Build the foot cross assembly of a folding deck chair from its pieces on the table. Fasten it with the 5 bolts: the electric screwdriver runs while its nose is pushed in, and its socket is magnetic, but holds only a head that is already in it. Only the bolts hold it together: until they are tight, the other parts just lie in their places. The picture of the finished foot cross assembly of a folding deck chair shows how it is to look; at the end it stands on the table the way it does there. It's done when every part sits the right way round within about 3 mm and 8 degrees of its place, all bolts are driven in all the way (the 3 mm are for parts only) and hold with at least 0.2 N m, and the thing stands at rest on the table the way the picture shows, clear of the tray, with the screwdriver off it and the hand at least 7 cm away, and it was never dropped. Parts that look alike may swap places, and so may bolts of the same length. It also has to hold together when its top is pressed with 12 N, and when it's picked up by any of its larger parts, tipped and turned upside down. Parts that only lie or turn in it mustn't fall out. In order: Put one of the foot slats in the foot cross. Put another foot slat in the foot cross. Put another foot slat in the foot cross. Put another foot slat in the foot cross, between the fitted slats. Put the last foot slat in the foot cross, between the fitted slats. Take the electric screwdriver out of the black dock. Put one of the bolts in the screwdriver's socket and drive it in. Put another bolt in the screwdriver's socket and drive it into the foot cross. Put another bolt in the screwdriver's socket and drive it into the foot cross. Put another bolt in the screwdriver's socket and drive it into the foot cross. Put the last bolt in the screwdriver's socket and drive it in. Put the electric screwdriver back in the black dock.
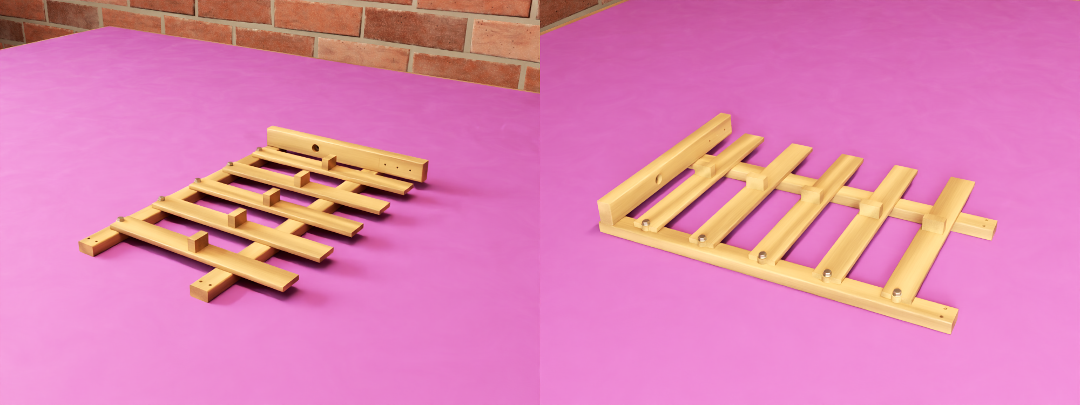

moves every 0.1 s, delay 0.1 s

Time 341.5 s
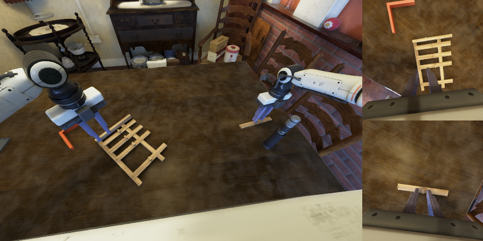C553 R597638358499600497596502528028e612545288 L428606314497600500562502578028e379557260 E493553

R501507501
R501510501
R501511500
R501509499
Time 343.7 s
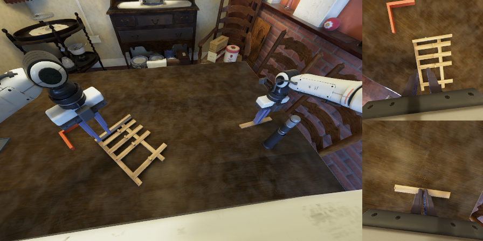C553 R597643357499600497596502528007e611547289 L428606314497600500562502578028e379557260 E493553

hold
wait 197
R500494500 L495499497
R500486500 L488499493
R497476499500499500500 L479500487
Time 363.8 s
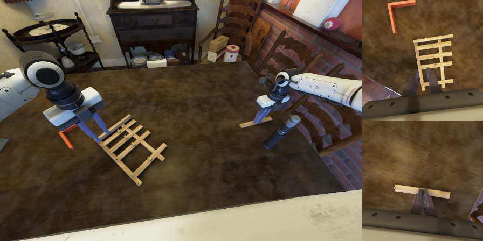C553 R597641357499600497596502528007e611547288 L426606313497600500562502578028e378557259 E493553

R493468497 L471500482
R481469494500498500500 L469500480
R467478489499496501500 L469499481
R457488487499494500500 L474499484
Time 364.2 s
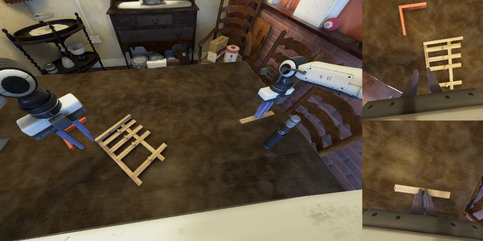C553 R591628356499600498595502531007e615541286 L414606306497600500562502578028e371554248 E493553

R453494486500494500500 L481500489
R452498486500495501500 L489501493
R451500487499495501500
R452500487499494500500
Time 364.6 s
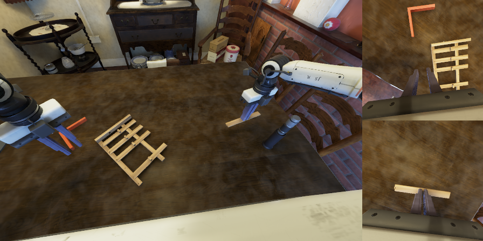C553 R570626349499600497592502539007e613540288 L407606301498600500562502578028e366550239 E493553

R453499486500494500500e486498513
R453498485500495501500 Le500497501
R453498486500495501500e481501513
R453499487500494501500
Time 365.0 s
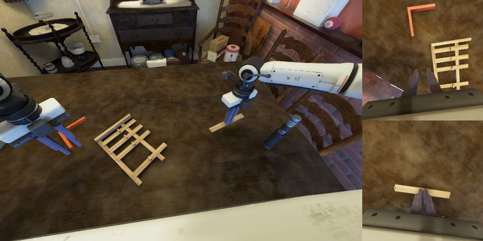C553 R549625343499600497588502547007e606539294 L407606301498600500562502578028e366550239 E493553

R453501485500494500500
R452498486500494500500
R452498485500494501500
R453498485500495501500
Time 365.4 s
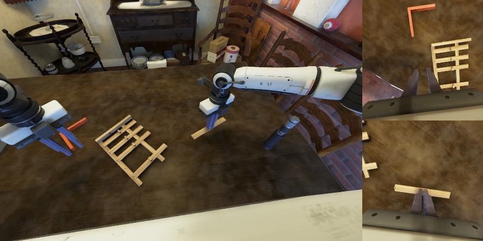C553 R527626337499600497584502555007e595542301 L407607301497600500562502578028e366550239 E493553

R454498486500495501500e468500513
R454499486500494501500
R454499486501494500500
R454499485501495500500
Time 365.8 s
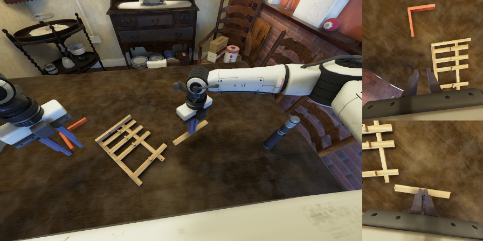C553 R506625330499600497579503562007e581543306 L407607301497600500562502578028e366550239 E493553

R452499486500495501500
R451499486500494501500
R452498485500494501500
R453498485501495501500
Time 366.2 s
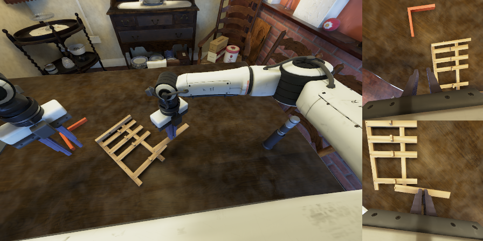C553 R485625324499600497573503568007e562544309 L407607301497600500562502578028e366550239 E493553

R454498487501495500500
R455500487501494500500
R456501487500494501500
R464507489500496501500
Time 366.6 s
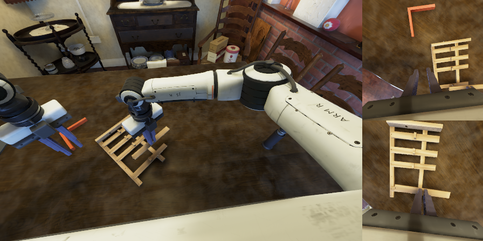C553 R464624317500600498567502574007e542545307 L407607301497600500562502578028e366550239 E493553

R475516492501497501500
R485523496 L500500500
R492526498
R497524500
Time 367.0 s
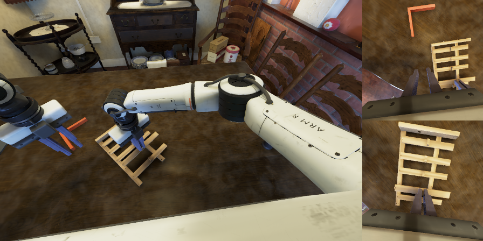C553 R454632314499600498564502577007e530549303 L407607301497600500562502578028e366550239 E493553

R499519500
R499512500
hold
hold
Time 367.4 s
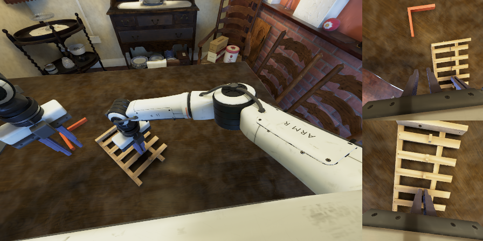C553 R453639314499600498564502577007e528554301 L407607301497600500562502578028e366550239 E493553

hold
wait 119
R500502500
R500503499499500499500
R499502499
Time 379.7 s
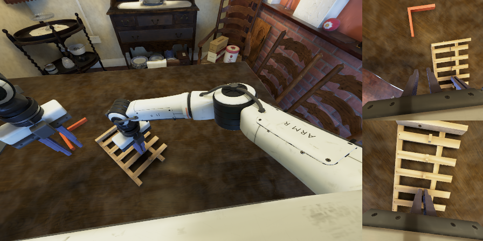C553 R453640314499600498564502577007e528554301 L407607301497600500562502578028e366550239 E493553

R499501500
R500502500
R500503500
R500503500
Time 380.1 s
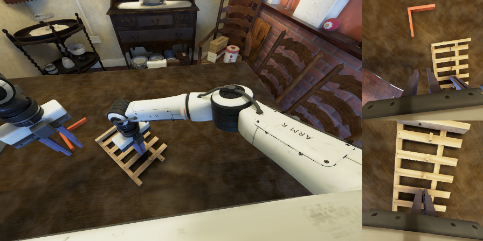C553 R453641314500600497564502577007e527555300 L407607301497600500562502578028e366550239 E493553

R500503500
R500503500
hold
hold
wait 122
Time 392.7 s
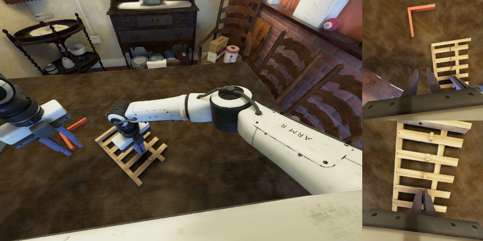C553 R453641314500600497564502577007e526555300 L407607301497600500562502578028e366550239 E493553

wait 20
R500503500500500500515
hold
hold
hold
hold
hold
R500499500
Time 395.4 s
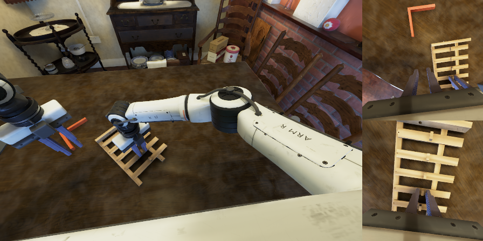C553 R453642314500600497564502577022e526555300 L407607301497600500562502578028e366550239 E493553

R500492500
R501482500
R503471500
R509466500500501500503
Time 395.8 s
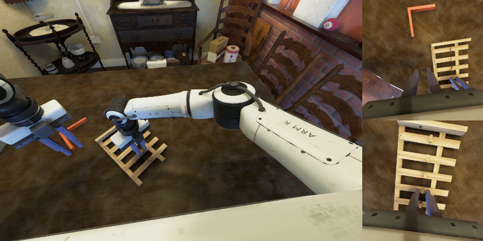C553 R453636314500600497564502577022e528553301 L407607301498600500562502578028e366550239 E493553

R524468501500503500500
R537474503500505500506
R544481503499506500500
R546485503499507499500
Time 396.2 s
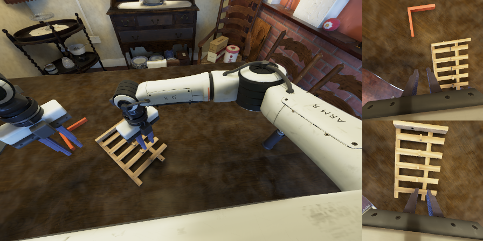C553 R465623315499600499568502573028e540545307 L407607301498600500562502578028e366550239 E493553

R548487503499507499500
R549487503499507499505
R549487504499507499500
R548486504499506499500
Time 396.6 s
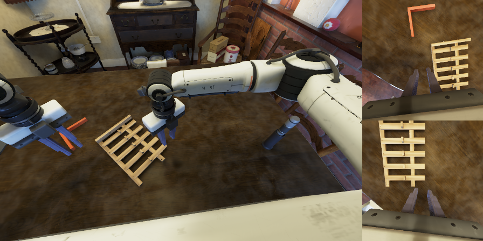C553 R487616316499600498576502565033e561541310 L407607301498600500562502578028e366550239 E493553

R549486503499506499500
R550486502499507500505e547488489
R550486502499507500500
R549486503499506499503
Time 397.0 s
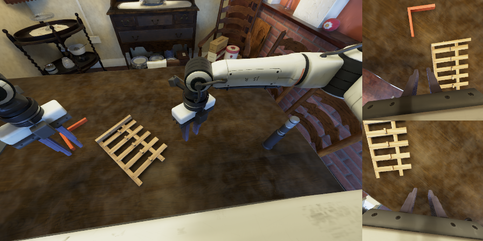C553 R509610318498600498582503557038e583537306 L407607301498600500562502578028e366550239 E493553

R549486504499506499500
R549486504499507499500
R548486504500507499500
R547487504500506499505
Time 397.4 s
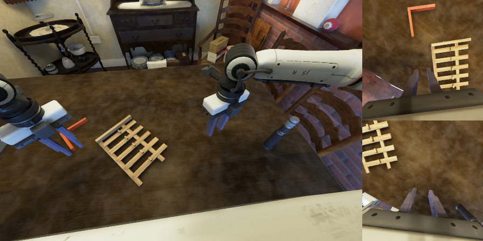C553 R531604319498600498587503549041e603533297 L407607301498600500562502578028e366550239 E493553

R547487503499506499500
R547486504499506499500
R548487504499507499500
R548489504500507499505
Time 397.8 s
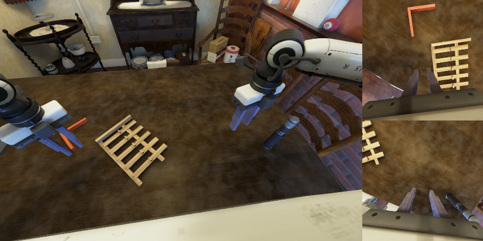C553 R552598321498600497591503540046e618531283 L407607301498600500562502578028e366550239 E493553

R547488504500506499500
R546487504500506500503
R547487504499507500500
R547486504499507499500
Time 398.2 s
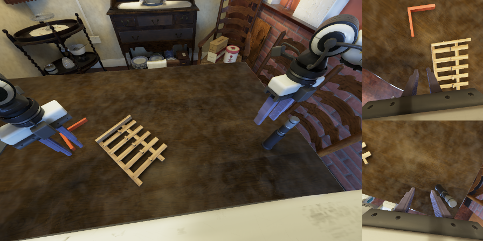C553 R573592323498600498595503531054e627531269 L407607301498600500562502578028e366550239 E493553

R547486504500506499500
R545488505500506499504
R540492504500506499500
R532498503500505499500
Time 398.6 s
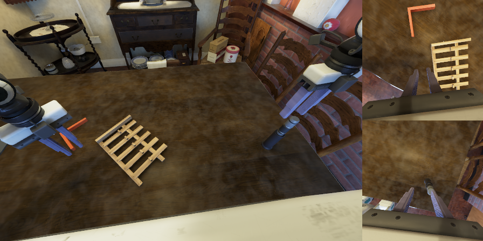C553 R594586325498600497598503521058e632531260 L407607301498600500562502578028e366550239 E493553

R518506502
R506511501
R501508500
hold
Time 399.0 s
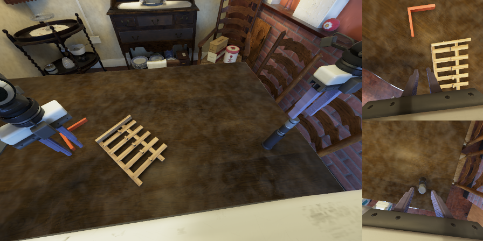C553 R601589325498600497598503518058e633532256 L407607301497600500562502578028e366550239 E493553

R500500500
hold
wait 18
R500502500
R500509500
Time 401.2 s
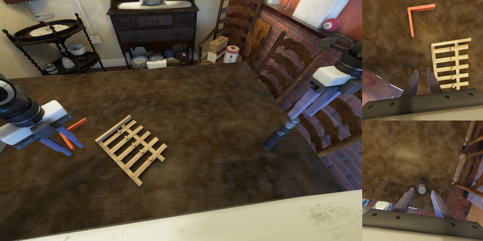C553 R601589325498600497598502518058e633532256 L407607301497600500562502578028e366550239 E493553

R500516499
R500523500
R500528500
R499530500
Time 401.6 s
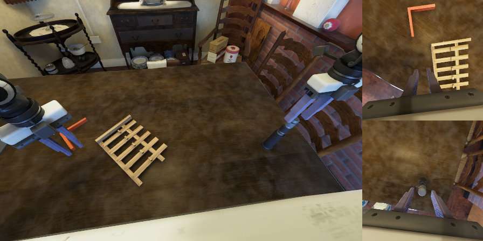C553 R601596325498600497598502518058e633533256 L407607301497600500562502578028e366550239 E493553

R499529499
R499527499
R499524500
R500519500
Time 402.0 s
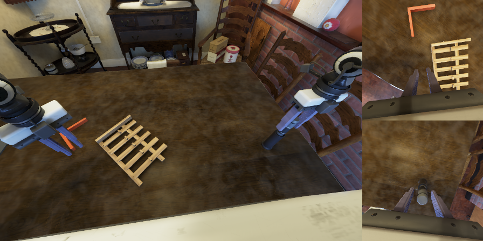C553 R600609325498600497598502518058e633534256 L407607301497600500562502578028e366550239 E493553

R501512500
hold
hold
R500500500500500500460
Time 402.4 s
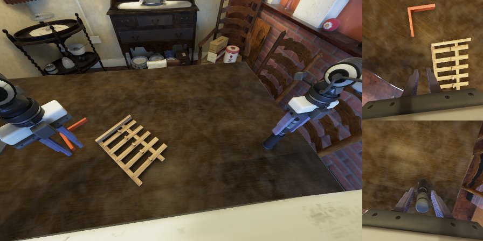C553 R600615325498600497598502518058e633535257 L407607301497600500562502578028e366550239 E493553

R500500500500500500460
R499500500500500500460
R499500500500500500460
R500500500500500500467
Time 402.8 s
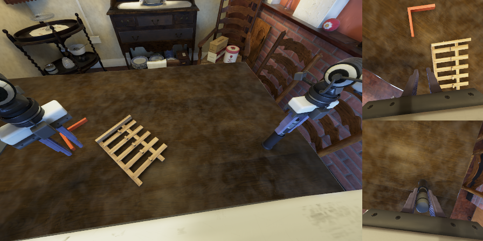C553 R600615325498600497598502518029e633535257 L407607301497600500562502578028e366550239 E493553

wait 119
R500495500
R499487500
R500474501
R502463500
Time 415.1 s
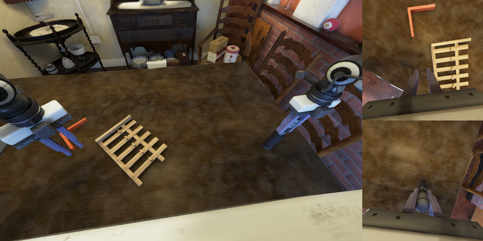C553 R600612325498600497598502518029e633535256 L407607301497600500562502578028e366550239 E493553

R502456499
R501452500
R500454500
R499460500
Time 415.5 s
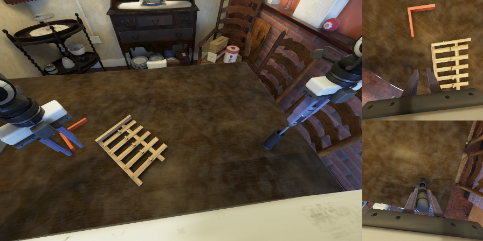C553 R601594325498600498598502518029e633533255 L407607301497600500562502578028e366550239 E493553

R498470500
R499479500
R500488500
R500495500
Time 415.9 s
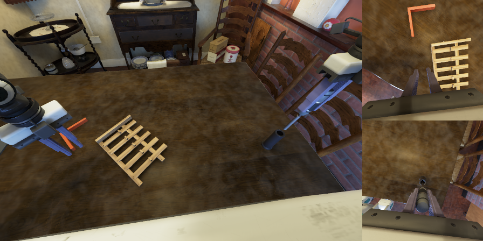C553 R600580325498600497598502518029e633531257 L407607301497600500562502578028e366550239 E493553

hold
hold
hold
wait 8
R499499501 L499500499 B498500504
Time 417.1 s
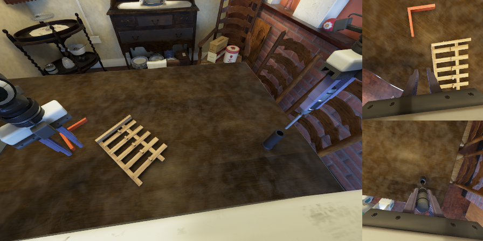C553 R600579325498600497598502518029e632531258 L407607301497600500562502578028e366550239 E493553

R495499504500499500500 L496500496500499500500 B494500514
R488499509500497500500e496496512 L491500490500497500500 B488500526
R482498513500496500500 L487500485500496500500 B482499537
R480499514500495500500 L485500483500495500500 B477499548
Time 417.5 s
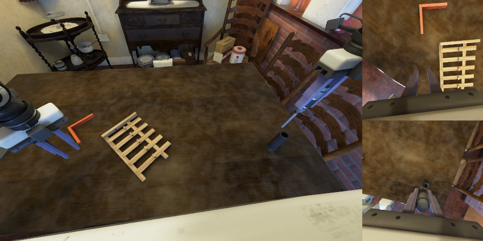C553 R597580328498600497598503521029e632532259 L404608298497600499560502580028e365549239 E493553

R481500514501495500500 L486500483500495500500 B474499557
R482499513501496500500 L487500484500496500500 B471498564
R483498511500496500500e492495515 L489500486500497500500 B468498569
R487499509500497500500 L492499489500497500500e497494486 B466498573
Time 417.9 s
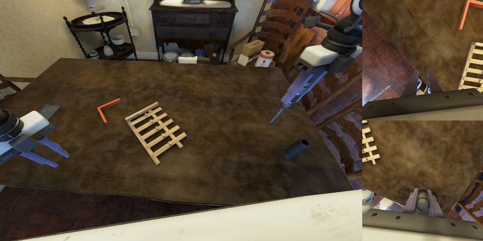C553 R589580334498600496596503528029e629531267 L398609291497600499554502584028e363544232 E493553

R491499506501498500500e495498508 L494500491 B465498575
R494499504 L496500495500499500500e499499494 B466497574
R499498501e500496500 L499499499 B467497571
R504500498 L503500502e500505504 B469498566
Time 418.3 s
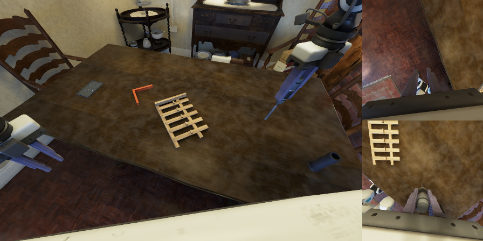C553 R585579336499600497595502530029e626530272 L396608289497600499552502585028e362539228 E493553

R507499496500501500500e504497493 L504500505499501500500 B473499560
R510500493500503500500 L506500508499502500500e502511512 B477499552
R513499492501503500500 L509499512500503500500 B481499542
R517501488500504500500 L512501513500504500500 B486499531
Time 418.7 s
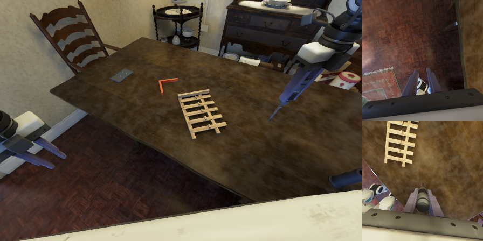C553 R588579334499600497596502528029e627529270 L398608291498600499554502584028e363541228 E493553

R519499486499505500500 L513499517500505500500 B491500519
R520500485499505500500 L514501518499505501500 B496500508
R518500486500504500500 L513501515500504501500 B500500507
L507500508 B501500516
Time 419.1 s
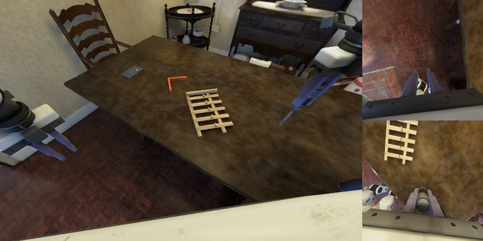C553 R597579328498600497598502521029e631530263 L404608298497600499560502580028e365547234 E493553

R496499503499499500500 L496500497500499500500 B500500528
R485498511499497500500 L489501488500497499500 B500500540
R481499515500495500500 L487500484500496499500 B500500550
R481500515501495499500 L487500484500495500500 B500500558
